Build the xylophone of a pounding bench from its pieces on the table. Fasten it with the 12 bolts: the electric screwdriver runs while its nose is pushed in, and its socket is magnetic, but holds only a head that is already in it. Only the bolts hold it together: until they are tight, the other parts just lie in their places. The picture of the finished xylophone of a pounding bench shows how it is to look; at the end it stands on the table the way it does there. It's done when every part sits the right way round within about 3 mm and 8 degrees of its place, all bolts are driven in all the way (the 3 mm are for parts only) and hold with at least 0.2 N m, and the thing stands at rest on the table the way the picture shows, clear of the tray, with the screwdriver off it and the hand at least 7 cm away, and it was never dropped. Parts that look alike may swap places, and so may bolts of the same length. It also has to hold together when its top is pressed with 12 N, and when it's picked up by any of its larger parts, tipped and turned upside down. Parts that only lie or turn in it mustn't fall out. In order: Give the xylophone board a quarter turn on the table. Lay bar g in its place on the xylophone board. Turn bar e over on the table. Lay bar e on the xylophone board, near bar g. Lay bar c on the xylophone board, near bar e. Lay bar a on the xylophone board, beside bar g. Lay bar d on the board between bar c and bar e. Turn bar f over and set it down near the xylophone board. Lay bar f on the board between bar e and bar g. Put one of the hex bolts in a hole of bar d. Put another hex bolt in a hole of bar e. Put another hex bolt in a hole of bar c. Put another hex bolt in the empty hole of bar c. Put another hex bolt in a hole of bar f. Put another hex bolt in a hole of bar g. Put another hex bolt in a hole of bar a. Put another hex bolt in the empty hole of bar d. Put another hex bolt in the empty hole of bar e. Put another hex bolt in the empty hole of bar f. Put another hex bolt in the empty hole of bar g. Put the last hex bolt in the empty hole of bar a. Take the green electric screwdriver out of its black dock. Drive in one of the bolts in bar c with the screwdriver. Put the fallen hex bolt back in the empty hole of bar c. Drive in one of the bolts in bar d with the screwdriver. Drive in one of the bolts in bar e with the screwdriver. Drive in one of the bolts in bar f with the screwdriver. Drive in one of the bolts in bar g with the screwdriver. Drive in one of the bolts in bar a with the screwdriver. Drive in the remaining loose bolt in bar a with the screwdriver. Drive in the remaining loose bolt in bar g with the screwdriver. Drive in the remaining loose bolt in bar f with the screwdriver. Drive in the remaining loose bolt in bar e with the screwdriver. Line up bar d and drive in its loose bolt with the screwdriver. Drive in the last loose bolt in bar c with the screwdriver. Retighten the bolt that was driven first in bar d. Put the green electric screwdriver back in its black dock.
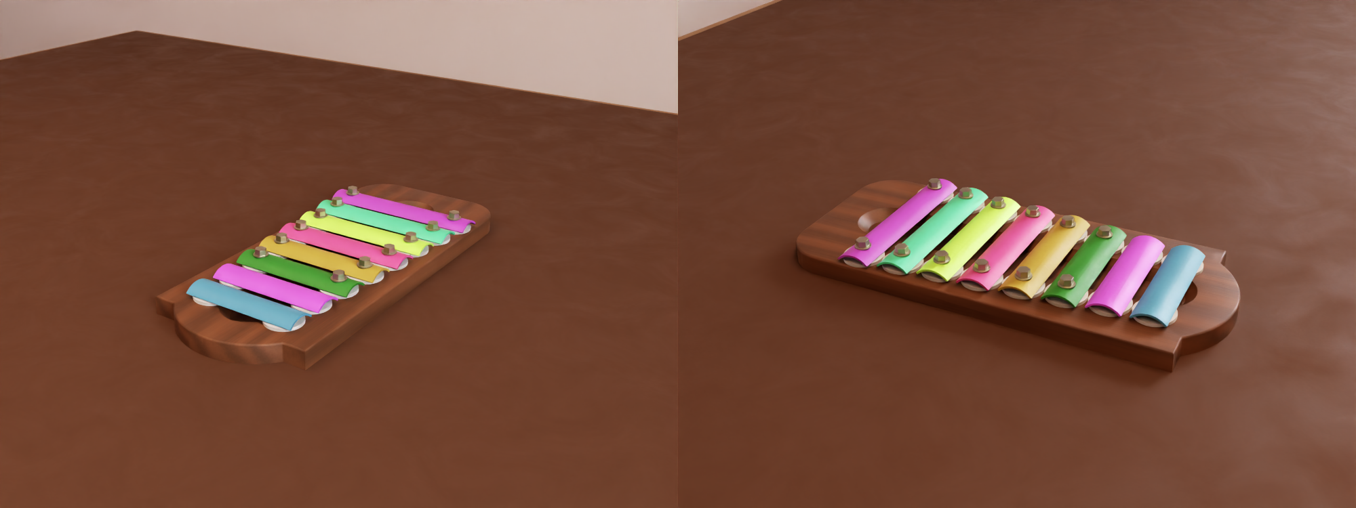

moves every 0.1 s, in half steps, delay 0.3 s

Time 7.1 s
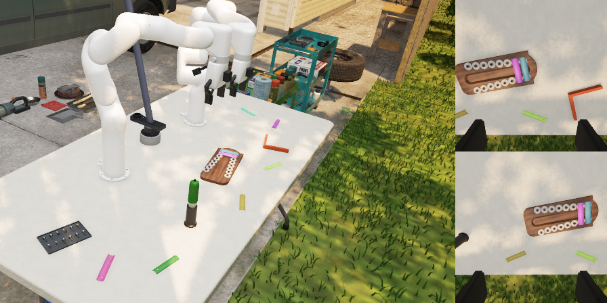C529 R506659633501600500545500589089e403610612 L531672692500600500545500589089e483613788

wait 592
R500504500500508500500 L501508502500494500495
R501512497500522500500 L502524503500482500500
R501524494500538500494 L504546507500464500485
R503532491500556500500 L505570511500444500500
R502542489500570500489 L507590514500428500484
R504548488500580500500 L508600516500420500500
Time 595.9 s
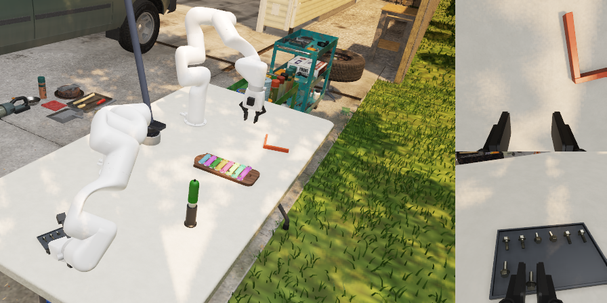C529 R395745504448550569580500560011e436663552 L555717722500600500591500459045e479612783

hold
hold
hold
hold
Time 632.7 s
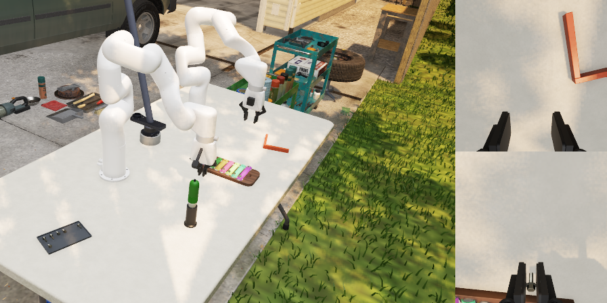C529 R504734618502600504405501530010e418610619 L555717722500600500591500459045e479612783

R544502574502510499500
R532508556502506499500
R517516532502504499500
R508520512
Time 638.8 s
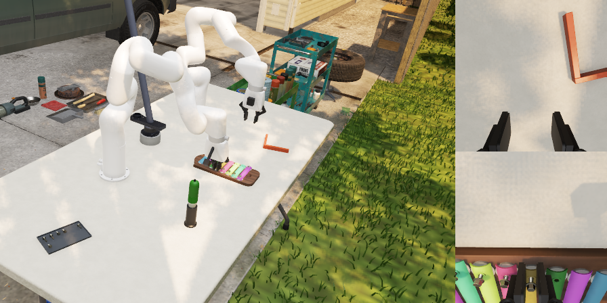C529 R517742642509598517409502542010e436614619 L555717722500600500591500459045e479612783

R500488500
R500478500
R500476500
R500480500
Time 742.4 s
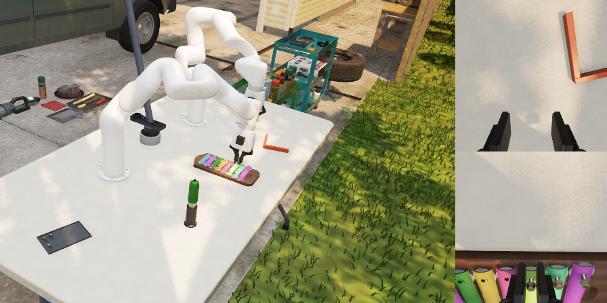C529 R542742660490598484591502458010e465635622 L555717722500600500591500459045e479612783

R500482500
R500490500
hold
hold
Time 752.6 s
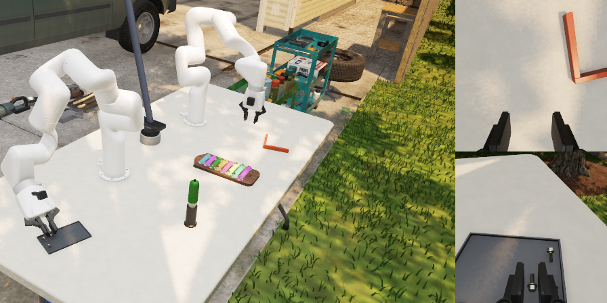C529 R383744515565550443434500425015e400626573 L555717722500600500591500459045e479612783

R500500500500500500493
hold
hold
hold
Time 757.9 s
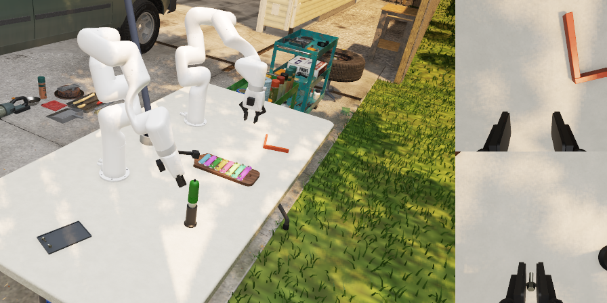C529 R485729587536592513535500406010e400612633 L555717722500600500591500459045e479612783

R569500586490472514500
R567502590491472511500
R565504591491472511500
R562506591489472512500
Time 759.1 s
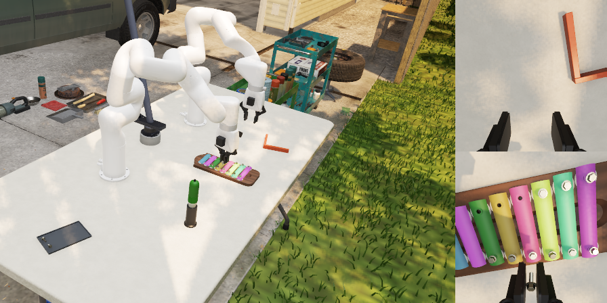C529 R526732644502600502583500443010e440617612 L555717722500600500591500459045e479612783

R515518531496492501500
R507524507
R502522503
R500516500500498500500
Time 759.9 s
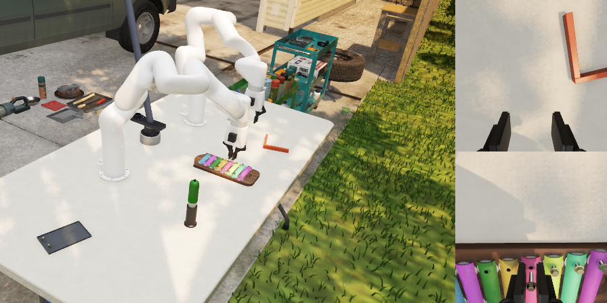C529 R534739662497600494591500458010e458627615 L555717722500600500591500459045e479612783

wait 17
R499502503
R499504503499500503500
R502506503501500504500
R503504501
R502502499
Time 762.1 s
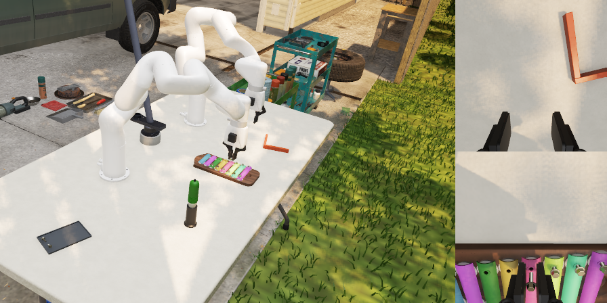C529 R534739662497600494591500458010e458627615 L555717722500600500591500459045e479612783

R500504500
hold
hold
R500500500
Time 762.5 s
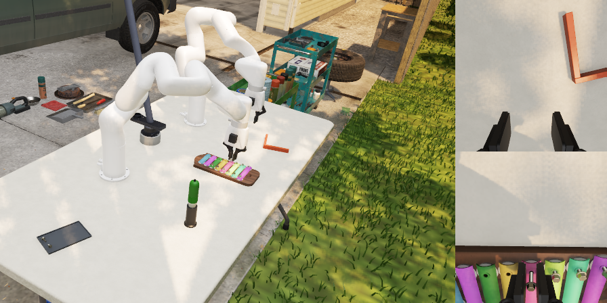C529 R535740662495600494591502458010e459628615 L555717722500600500591500459045e479612783

hold
R499502498
hold
hold
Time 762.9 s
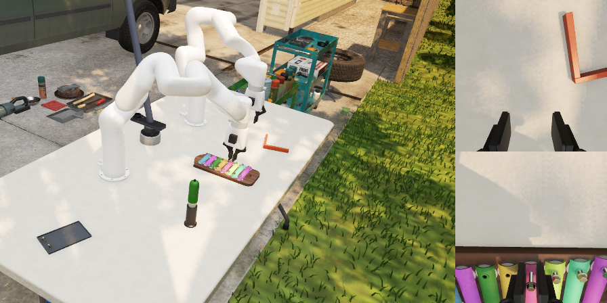C529 R535740662495600494591502458010e459629615 L555717722500600500591500459045e479612783

R500500500498500501500
R501500502496500501500
R501502502494500502500
R501504502492500503500
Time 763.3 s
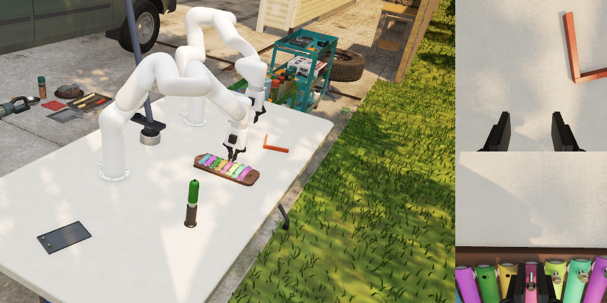C529 R534741662495600494591502458010e459629615 L555717722500600500591500459045e479612783

R501506502492502503500
R501504502491500504500
R501504502489500505500
R499504503
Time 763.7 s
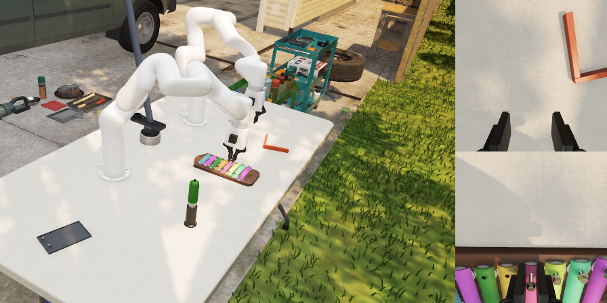C529 R535741662494599490591501458010e460630617 L555717722500600500591500459045e479612783

R501504502497500502500
R502502499
hold
R500500500
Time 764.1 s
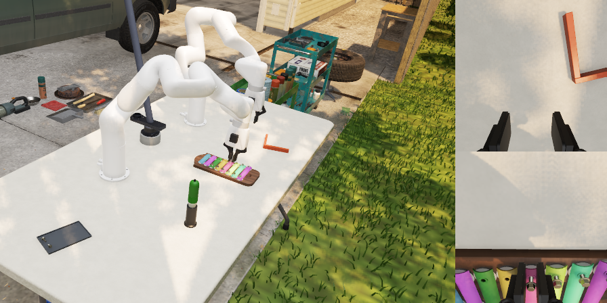C529 R535742663491598484591501458010e463632619 L555717722500600500591500459045e479612783

hold
hold
hold
R500500500500500500514
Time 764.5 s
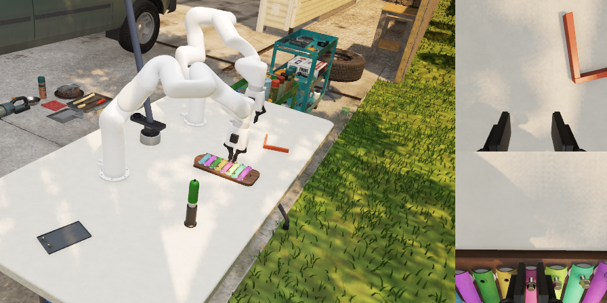C529 R535742663490598483591502458010e463632620 L555717722500600500591500459045e479612783

R500500500500500500504
R500498500
R500488500
R500478500
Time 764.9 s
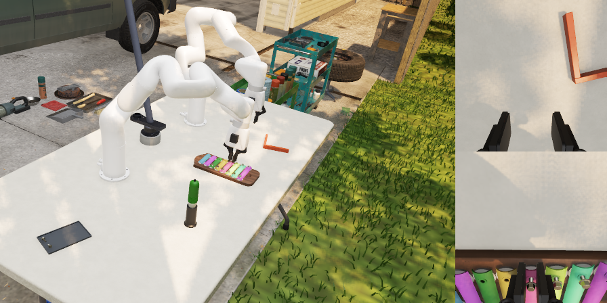C529 R535742663490598483591502458010e463632620 L555717722500600500591500459045e479612783

R500474500
R499480498
hold
hold
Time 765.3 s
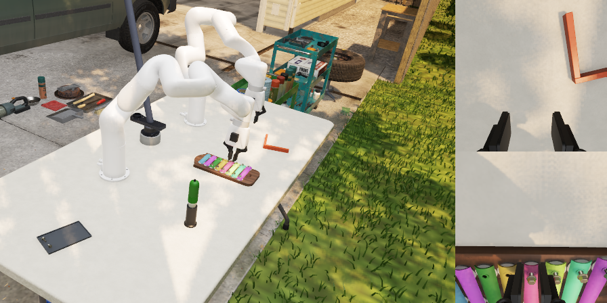C529 R535740663491598483591502458015e462631619 L555717722500600500591500459045e479612783

hold
hold
hold
hold
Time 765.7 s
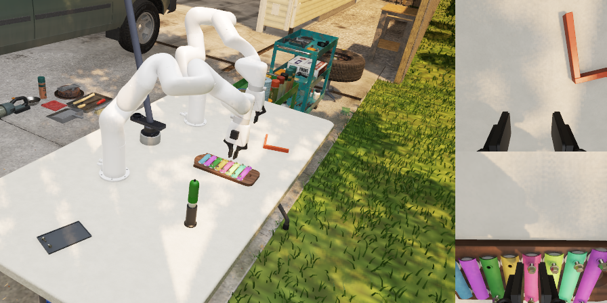C529 R535738663490598483591502458015e461630619 L555717722500600500591500459045e479612783

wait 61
R499498498500502500500
R491498487500516500500
R480500473500534500500
R465502447498562501500
R451500429498584501500e460468472
R441500412498600501500
R434500407499606503500
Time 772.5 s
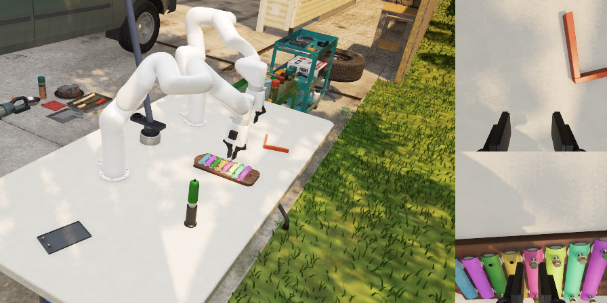C529 R533737660489598485585502447015e459629618 L555717722500600500591500459045e479612783

R434500407501610502500
R437498405501610502500
R434500404501610502500
R436500408501610502500
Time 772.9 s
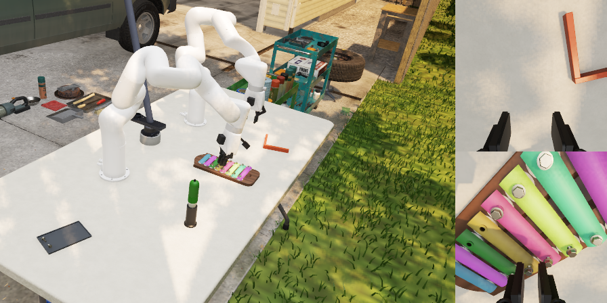C529 R521738644480598494534501406015e449621614 L555717722500600500591500459045e479612783

R436500408502610503500
R436500408502608503500
R439500411501606502500
R438500409500604500500
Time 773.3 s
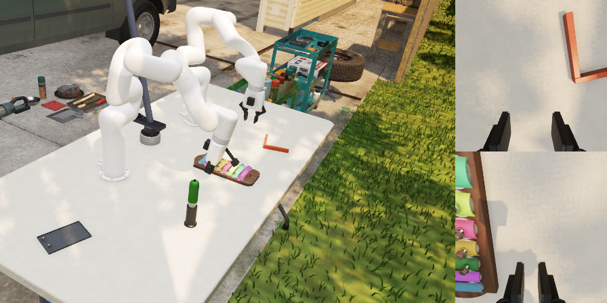C529 R508737624482598511455502411015e434614613 L555717722500600500591500459045e479612783

R437500412497598499500
R434500407496598501500
R436500411494590499500
R433500406491588501500
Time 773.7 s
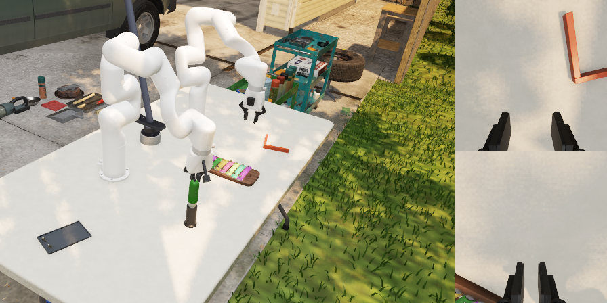C529 R494737605495597522405502468015e420610616 L555717722500600500591500459045e479612783

R431498411489580502500
R430498412486574504500
R428498413486570507500
R428498413485566510500
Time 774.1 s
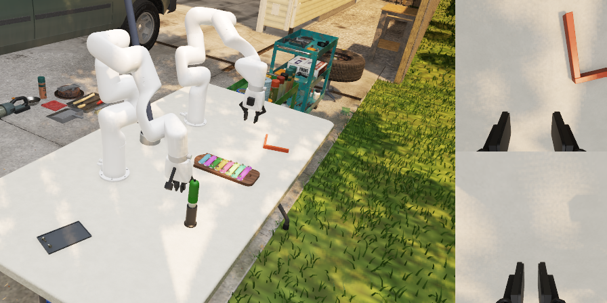C529 R480737585509598517407502537015e410610622 L555717722500600500591500459045e479612783

R425496413483562514500
R423496412483558518500
R425494416486554519500
R421494413488554522500
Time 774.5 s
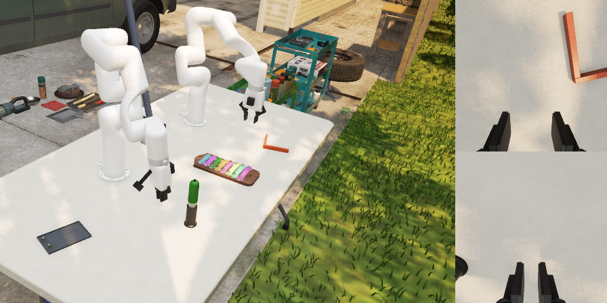C529 R465737567511599502438505578015e407610627 L555717722500600500591500459045e479612783

R421496418489552524500
R420496416491552525500
R420496419494552528500
R420496419495552529500
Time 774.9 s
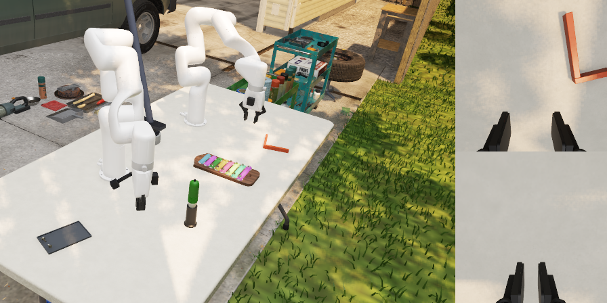C529 R448736549496600492475507597015e411610625 L555717722500600500591500459045e479612783

R416496421499552534500
R412498422501552538500
R409498424507552543500
R408502429514550546500
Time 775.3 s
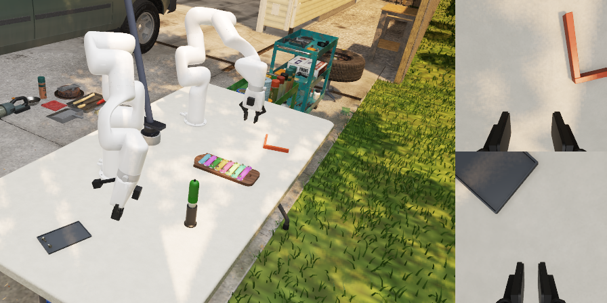C529 R431735532475597493512510599015e414610612 L555717722500600500591500459045e479612783

R405502433522548551500
R404504439530544552500e508592356
R409504443536542551500
R419506453536538543500
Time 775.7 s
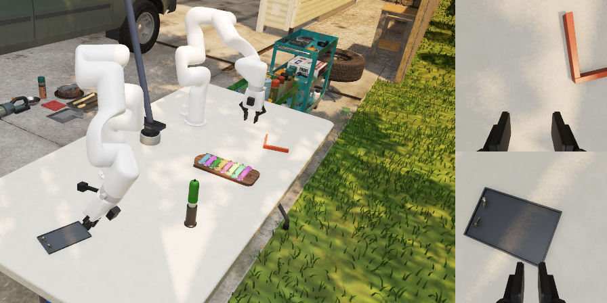C529 R411735517450586512546514588015e414616588 L555717722500600500591500459045e479612783

R446514466528526532500
R471524481519514518500
R491528489
R495528496
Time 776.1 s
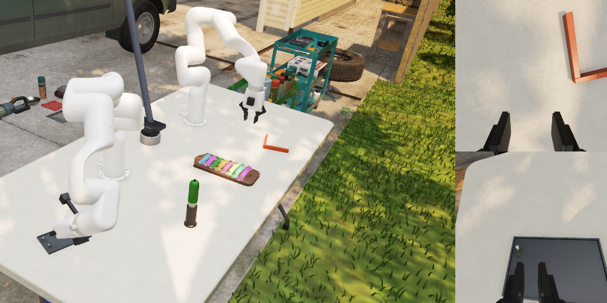C529 R392736506435560547566515573015e415637561 L555717722500600500591500459045e479612783

R501518497501498502500
hold
hold
hold
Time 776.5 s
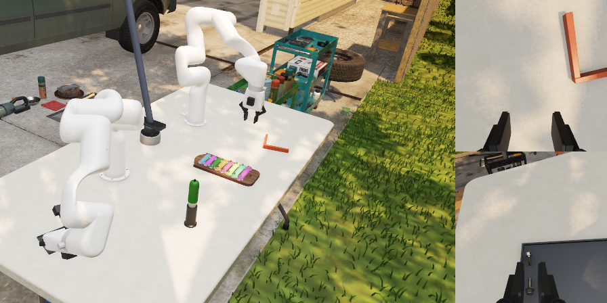C529 R388741503434550556570514570015e417648553 L555717722500600500591500459045e479612783

R500500500
hold
hold
hold
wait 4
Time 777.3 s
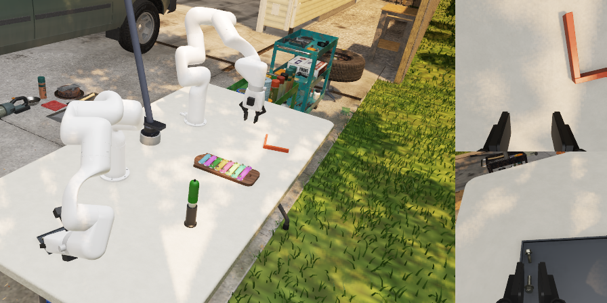C529 R388742503434550556570514570015e417649553 L555717722500600500591500459045e479612783

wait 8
R499502498
R498504497
R496504498500498500500
R496504498
R497506499500498500500
R499508498
R500510500
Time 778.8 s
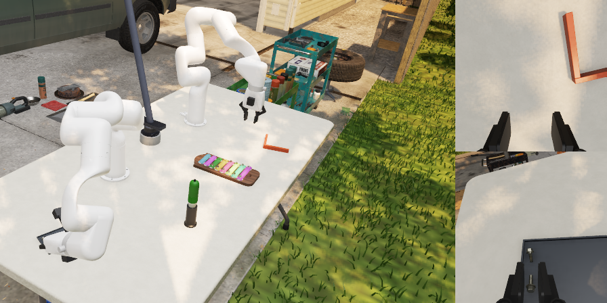C529 R387742503433550555569514571015e417650553 L555717722500600500591500459045e479612783

R502510499
hold
R500502500
R500500500500500500493
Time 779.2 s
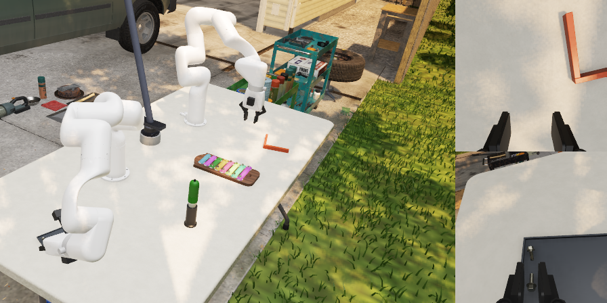C529 R387744502433550555569514571015e417650552 L555717722500600500591500459045e479612783

hold
hold
hold
hold
hold
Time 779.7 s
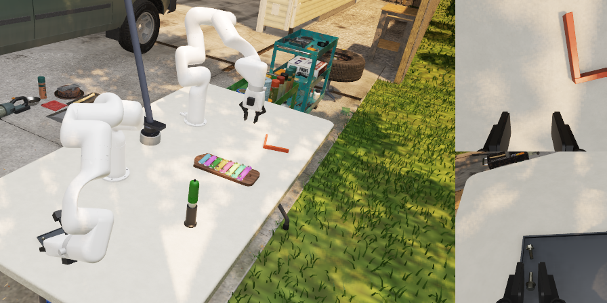C529 R387745502433550555569514571014e418651552 L555717722500600500591500459045e479612783

R500500500500500500496
hold
hold
hold
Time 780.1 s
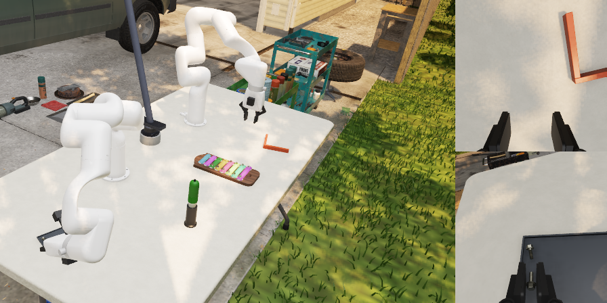C529 R387745502433550555569514571011e418651552 L555717722500600500591500459045e479612783

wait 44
R500496500
R500482500
R501466502499498498500e492474513
R516462513494486494500
R534466530488474489500
R564480549482456481500
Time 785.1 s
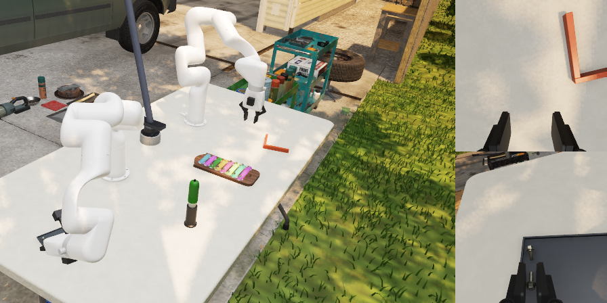C529 R387744503433549555569514571011e418650553 L555717722500600500591500459045e479612783

R577490562480444473500 L500500500
R582500570483440468500
R583500575487440466500
R584500576492438462500
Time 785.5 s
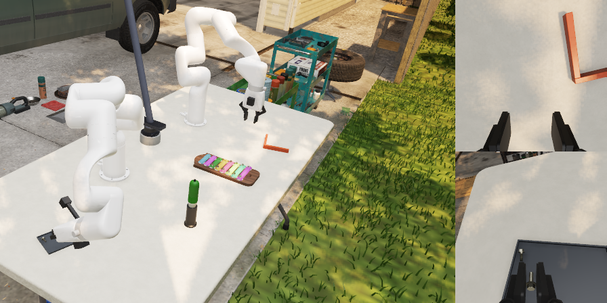C529 R394737508428559538556515582011e417634564 L555717722500600500591500459045e479612783

R583500575496438462500
R586498575500436460500
R587498577505436461500
R586498575511438462500
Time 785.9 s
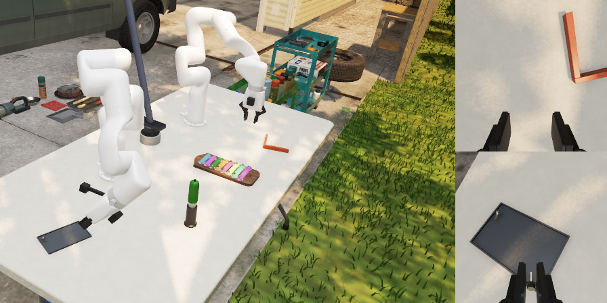C529 R412737523436577501519515597011e416615590 L555717722500600500591500459045e479612783

R589498576516436463500
R589496576518434466500
R586496575522434471500
R585496578525432476500
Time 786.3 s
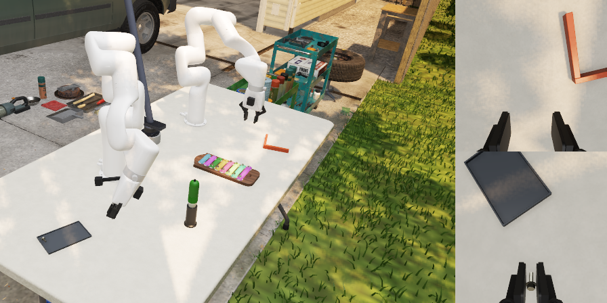C529 R430736539464591479477513597011e414610618 L555717722500600500591500459045e479612783

R584498579526428481500
R585498581526424485500
R582498585526422488500
R581496583523420492500
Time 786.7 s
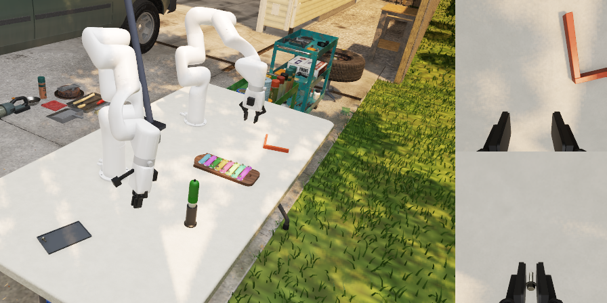C529 R448735555492598482437509577011e406611631 L555717722500600500591500459045e479612783

R579498587521418498500
R577498583517416501500
R575498584514414503500
R576498589511410502500
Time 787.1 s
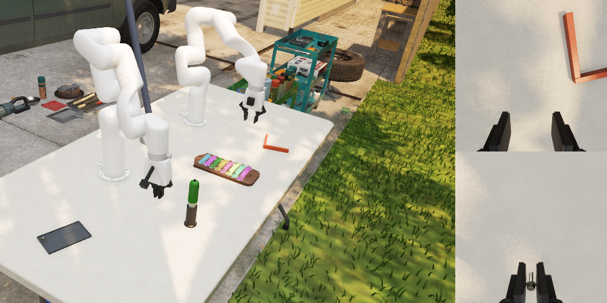C529 R466735572506600498406506532011e399611627 L555717722500600500591500459045e479612783

R575498587507410503500
R575498587505410504500
R574498586505412504500
R574498586504410502500
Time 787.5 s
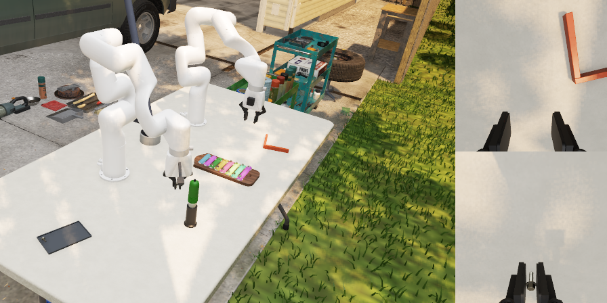C529 R481734590501600509404503472011e406610620 L555717722500600500591500459045e479612783

R570500583502412503500
R569500586502410503500
R569500586499410503500
R567498587500410500500
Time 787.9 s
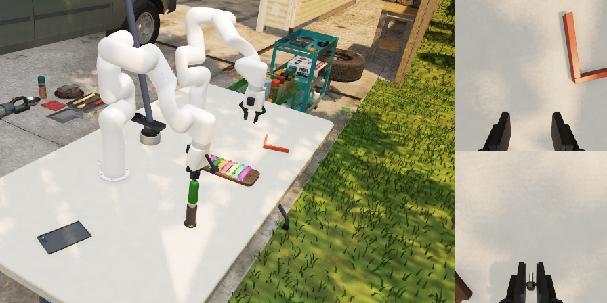C529 R497734608492599509442503419011e419610617 L555717722500600500591500459045e479612783

R565498591500410500500
R562498591500414500500
R560498597502414499500
R546498599502416496500
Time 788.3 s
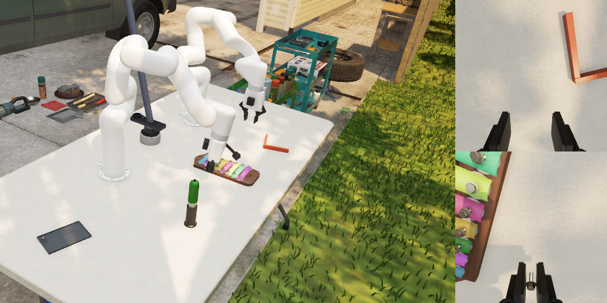C529 R511734626486599502504502400011e433613618 L555717722500600500591500459045e479612783

R536498601506422494500
R526498598508430494500
R520500580507442496500
R511510553505464497500
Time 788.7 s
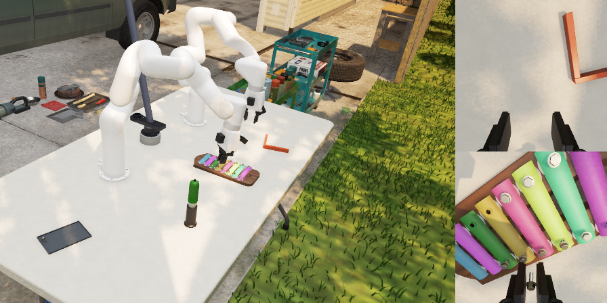C529 R523734646488599494562503422011e444618620 L555717722500600500591500459045e479612783

R507520532503480498500
R502524511502492499500
R499522503
hold
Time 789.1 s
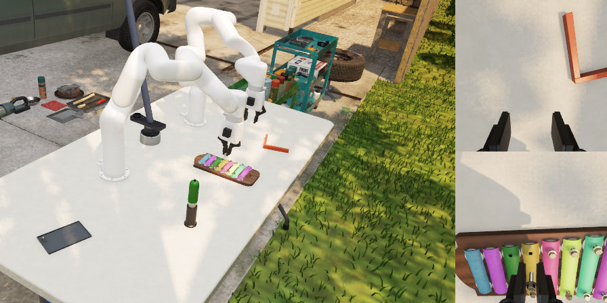C529 R527734663493600494589503455011e449621623 L555717722500600500591500459045e479612783

R501506497
hold
hold
hold
